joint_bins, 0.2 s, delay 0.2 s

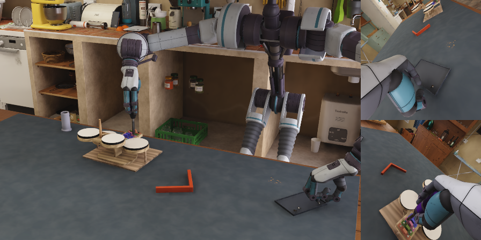R joints 43 75 -11 119 73 -65 12, 633 -418 956, -1 1 -100, 94 34 -1, 25, tips 22 36 153, 33 80 154, 9 82 154. L joints 105 63 -97 85 119 -47 -61, 739 372 788, 0 0 -100, -40 92 0, 3, tips 24 -41 133, 27 -75 136, 9 -54 93. Torso joints 419. Base. Camera 2017 472 1547, -84 -41 -37, -44 90 0

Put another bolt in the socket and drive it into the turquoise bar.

128 128 128 127 128 128 127 22 128 128 128 128 128 128 128 128 128 128 128 128 128 128 128 128 7 128 128 128 128 128 128 128 128 128 128 128 128 128
